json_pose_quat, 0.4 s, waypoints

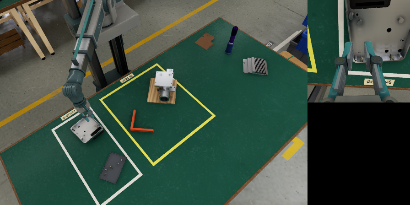R 525 -424 75, 15 1 -99, 13 -99 1, 20. Base. Camera 1283 -489 1185, -45 31 -84, 62 78 -5
{"arm": {"position": [0.525, -0.424, 0.075], "rotation": [0.001, 0.995, 0.065, 0.075], "gripper": 0.020}, "base": [0.000, 0.000, 0.000]}

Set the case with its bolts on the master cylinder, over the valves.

{"arm": {"position": [0.530, -0.408, 0.079], "rotation": [-0.008, 0.993, 0.070, 0.096], "gripper": 0.019}}
